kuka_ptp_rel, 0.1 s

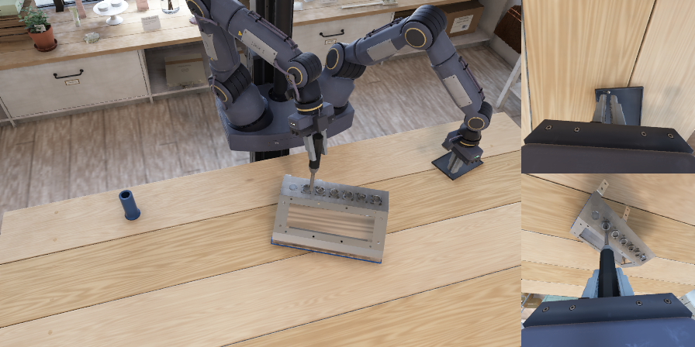R joints -33 18 -4 98 -24 54 19, 476 -60 283, 35 12 -93, -32 95 0, 28. L joints 2 42 -45 92 18 45 51, 436 452 32, 0 0 -100, -99 -13 0, 7. Torso joints 456. Base. Camera 1204 -411 1092, -64 17 -75, 27 96 -1

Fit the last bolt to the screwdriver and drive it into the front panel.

R: GRIP(0.0)
L: GRIP(8.6)
